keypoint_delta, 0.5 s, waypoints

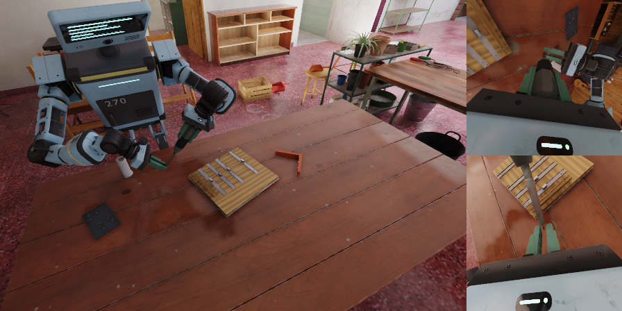R -310 634 666, 68 72 11, 16 0 -99, 11. L -196 502 685, -60 79 -10, -78 -61 -13, 34. Base. Camera 766, -2 66 75, 100 3 0

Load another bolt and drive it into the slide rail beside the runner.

R401516438425550487441542492 L508494465578557510530507507 B500500500
